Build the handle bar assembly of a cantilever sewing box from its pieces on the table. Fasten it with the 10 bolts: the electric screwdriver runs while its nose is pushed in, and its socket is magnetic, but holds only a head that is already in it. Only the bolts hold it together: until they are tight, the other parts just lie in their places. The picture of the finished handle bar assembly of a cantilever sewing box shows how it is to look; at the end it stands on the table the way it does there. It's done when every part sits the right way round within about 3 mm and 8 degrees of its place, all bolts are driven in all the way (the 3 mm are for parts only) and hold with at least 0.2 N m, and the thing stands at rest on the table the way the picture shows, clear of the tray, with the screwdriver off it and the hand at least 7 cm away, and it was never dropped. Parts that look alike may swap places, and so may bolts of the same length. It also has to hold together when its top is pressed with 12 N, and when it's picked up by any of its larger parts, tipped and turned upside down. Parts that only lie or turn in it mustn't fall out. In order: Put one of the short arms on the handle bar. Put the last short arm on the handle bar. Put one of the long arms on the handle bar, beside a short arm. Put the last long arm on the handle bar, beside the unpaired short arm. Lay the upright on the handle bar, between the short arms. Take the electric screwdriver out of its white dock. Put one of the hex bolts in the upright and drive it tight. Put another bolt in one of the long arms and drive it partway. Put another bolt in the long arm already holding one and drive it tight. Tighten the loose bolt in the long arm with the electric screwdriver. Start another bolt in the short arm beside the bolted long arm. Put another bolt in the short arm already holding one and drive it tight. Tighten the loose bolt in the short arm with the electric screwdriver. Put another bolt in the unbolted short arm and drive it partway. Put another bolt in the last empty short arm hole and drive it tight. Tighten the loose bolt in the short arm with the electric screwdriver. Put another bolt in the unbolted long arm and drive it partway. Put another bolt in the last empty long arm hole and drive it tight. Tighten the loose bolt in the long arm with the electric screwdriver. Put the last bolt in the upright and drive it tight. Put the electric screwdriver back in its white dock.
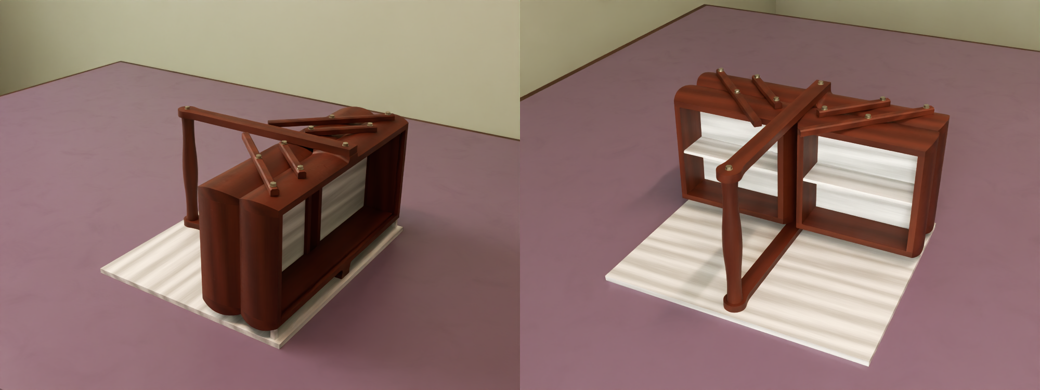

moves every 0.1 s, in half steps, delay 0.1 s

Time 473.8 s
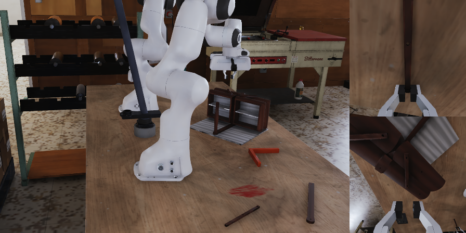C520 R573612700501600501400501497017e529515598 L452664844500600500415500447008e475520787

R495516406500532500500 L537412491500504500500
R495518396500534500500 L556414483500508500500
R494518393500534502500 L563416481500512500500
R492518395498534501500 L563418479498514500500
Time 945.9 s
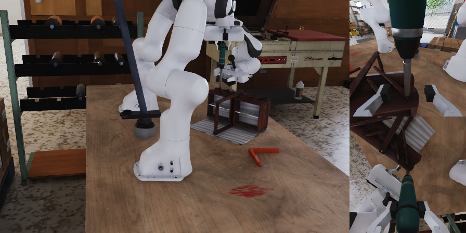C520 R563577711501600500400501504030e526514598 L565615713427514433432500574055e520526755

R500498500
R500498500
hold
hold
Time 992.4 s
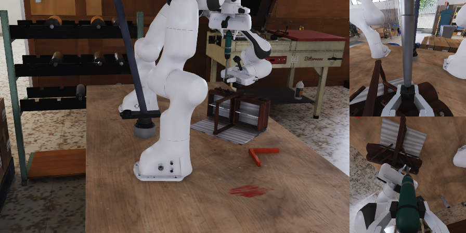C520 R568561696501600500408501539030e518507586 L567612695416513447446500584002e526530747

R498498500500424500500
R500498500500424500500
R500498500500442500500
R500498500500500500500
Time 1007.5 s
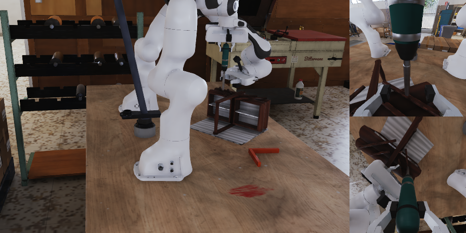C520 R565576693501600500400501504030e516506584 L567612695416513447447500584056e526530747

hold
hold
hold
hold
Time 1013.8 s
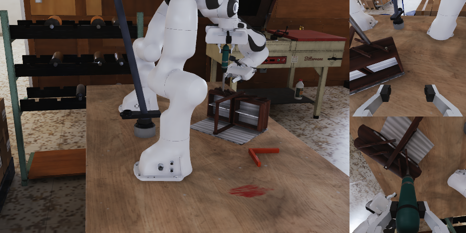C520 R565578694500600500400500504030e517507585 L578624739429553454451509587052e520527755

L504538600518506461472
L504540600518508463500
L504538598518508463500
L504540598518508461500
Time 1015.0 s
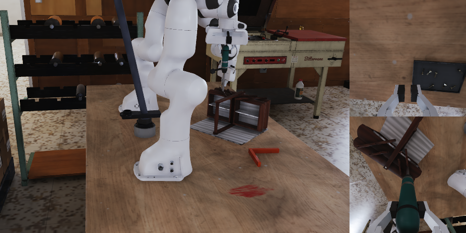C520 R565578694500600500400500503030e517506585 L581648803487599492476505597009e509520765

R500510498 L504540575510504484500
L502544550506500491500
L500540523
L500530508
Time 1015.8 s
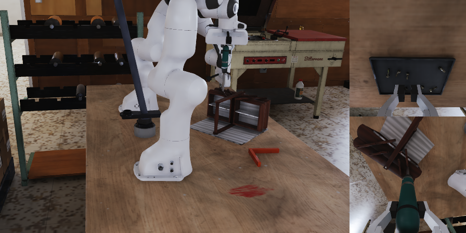C520 R565578693500600500400500503030e517506585 L581660820499600500479500598009e513529774

hold
hold
hold
hold
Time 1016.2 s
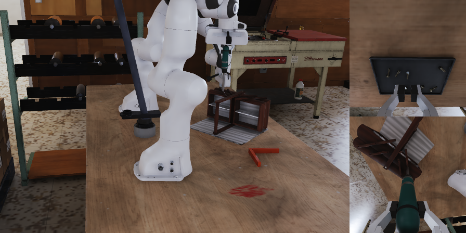C520 R565578693500600500400500503030e517506585 L581660820499600500478500598009e513529773

hold
hold
hold
hold
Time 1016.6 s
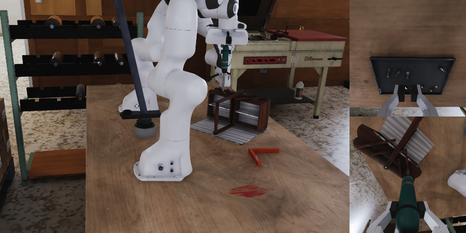C520 R565578693500600500400500503030e517506585 L581660820499600500478500598009e513529773

hold
hold
hold
hold
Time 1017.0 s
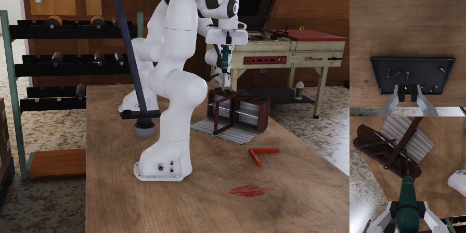C520 R565578693500600500400500503030e517506585 L581660820499600500478500598009e513529773

hold
hold
hold
hold
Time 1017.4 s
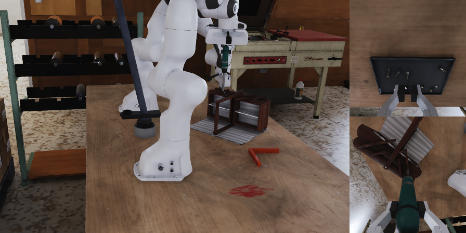C520 R565578693500600500400500503030e517506585 L581660820499600500478500598009e513529773

hold
hold
hold
hold
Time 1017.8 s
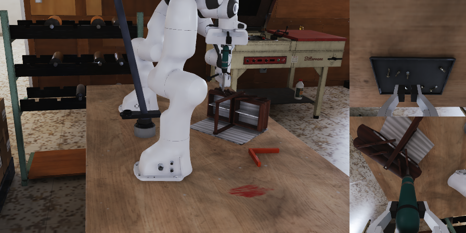C520 R565578693500600500400500503030e517506585 L581660820499600500478500598009e513529773

hold
hold
hold
hold
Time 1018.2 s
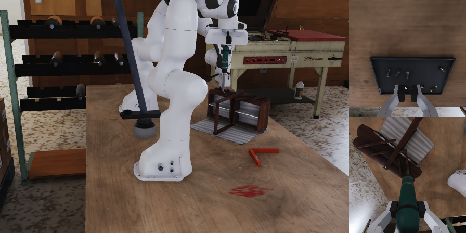C520 R565578693500600500400500504030e517506585 L581660820499600500478500598009e513529773

hold
hold
hold
hold
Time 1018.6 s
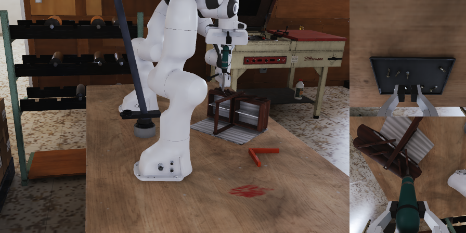C520 R565578693500600500400500504030e517506585 L581660820499600500478500598009e513529773

hold
hold
hold
hold
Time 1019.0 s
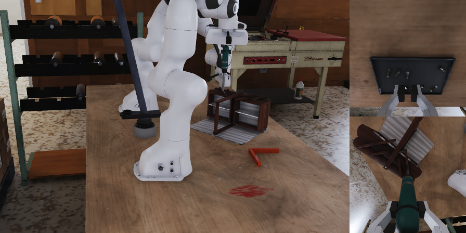C520 R565578693500600500400500504030e517506585 L581660820499600500478500598009e513529773

hold
hold
hold
hold
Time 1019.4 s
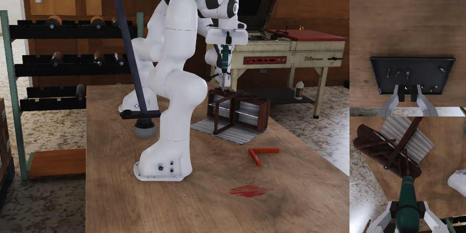C520 R565578693500600500400500504030e517506585 L581660820499600500478500598009e513529773

hold
hold
hold
hold
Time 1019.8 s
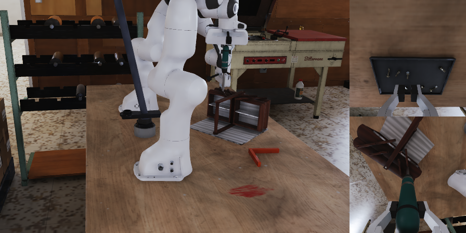C520 R565578693500600500400500504030e517506585 L581660820499600500478500598009e513529773

hold
hold
hold
hold
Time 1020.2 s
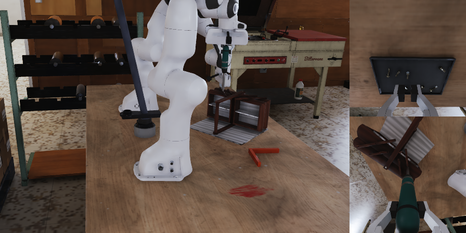C520 R565578693500600500400500504030e517506585 L581660820499600500478500598009e513529773

hold
hold
hold
hold
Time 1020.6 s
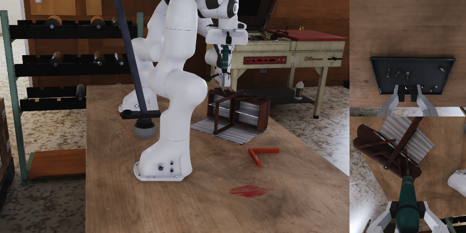C520 R565578693500600500400500504030e517506585 L581660820499600500478500598009e513529773

hold
hold
hold
hold
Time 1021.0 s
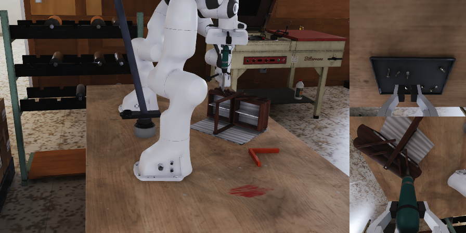C520 R565578693500600500400500504030e517506585 L581660820499600500478500598009e513529773

hold
hold
hold
hold
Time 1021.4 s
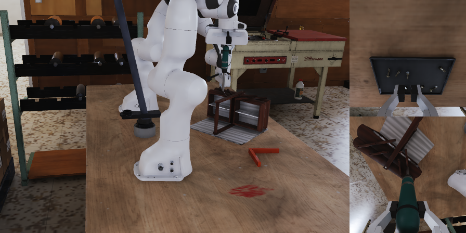C520 R565578693500600500400500504030e517506585 L581660820499600500478500598009e513529773

hold
hold
hold
hold
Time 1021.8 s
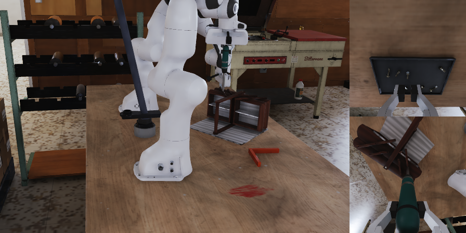C520 R565578693500600500400500504030e517506585 L581660820499600500478500598009e513529773

hold
hold
hold
hold
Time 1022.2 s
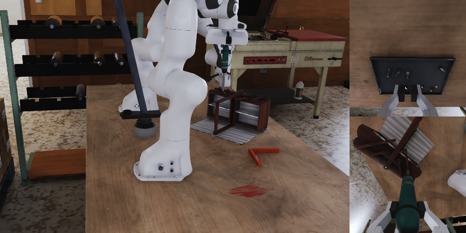C520 R565578693500600500400500504030e517506585 L581660820499600500478500598009e513529773

hold
hold
hold
hold
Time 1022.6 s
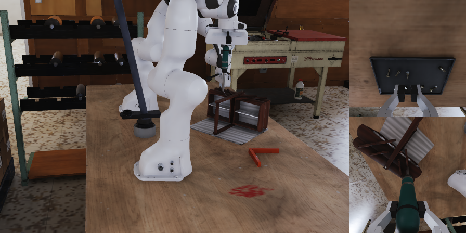C520 R565578693500600500400500504030e517506585 L581660820499600500478500598009e513529773

hold
hold
hold
hold
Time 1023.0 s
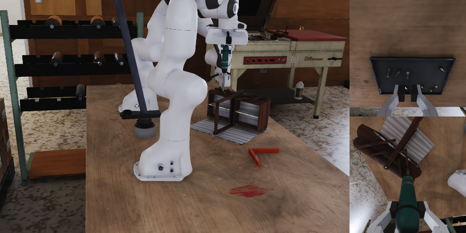C520 R565578693500600500400500504030e517506585 L581660820499600500478500598009e513529773

hold
hold
hold
hold
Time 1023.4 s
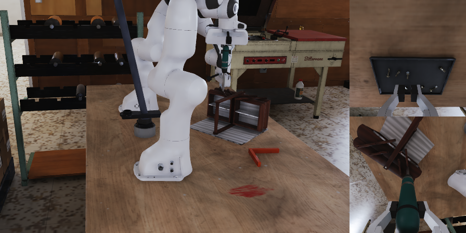C520 R565578693500600500400500504030e517506585 L581660820499600500478500598009e513529773

hold
hold
hold
hold
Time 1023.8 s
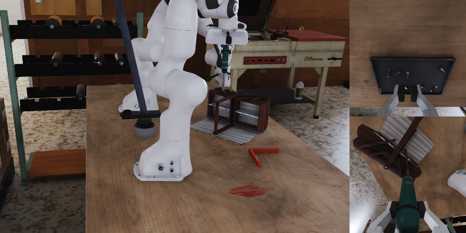C520 R565578693500600500400500504030e517506585 L581660820499600500478500598009e513529773

hold
hold
hold
hold
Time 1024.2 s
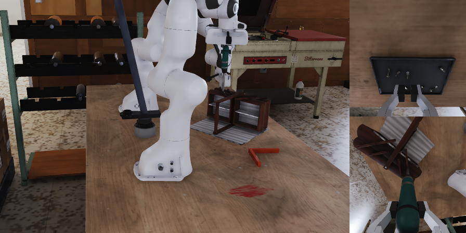C520 R565578693500600500400500504030e517506585 L581660820499600500478500598009e513529773

hold
hold
hold
hold
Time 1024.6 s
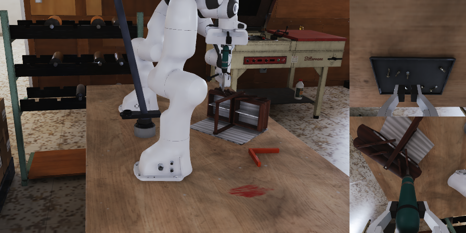C520 R565578693500600500400500504030e517506585 L581660820499600500478500598009e513529773

hold
hold
hold
hold
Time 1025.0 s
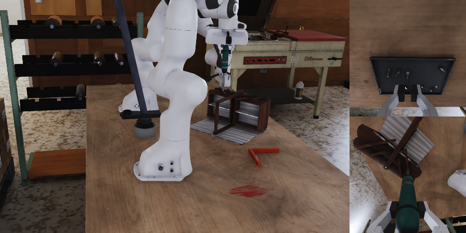C520 R565578693500600500400500504030e517506585 L581660820499600500478500598009e513529773

hold
hold
hold
hold
